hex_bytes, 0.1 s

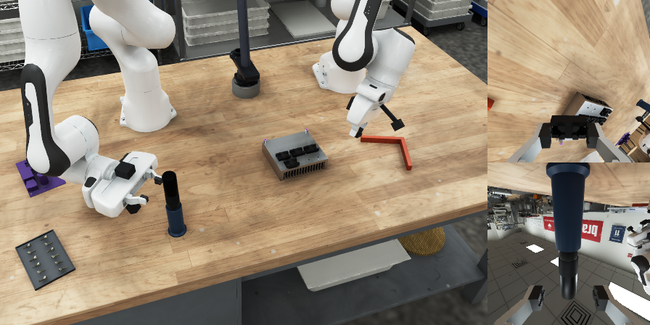R -226 792 762, 93 0 -38, 38 0 93, 56. L 322 804 1006, -33 91 -27, -52 -41 -75, 38. Camera 917, 0 68 74, 100 0 0

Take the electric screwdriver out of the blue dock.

8008008008008008004BA7AE8808588907FB8DEA78
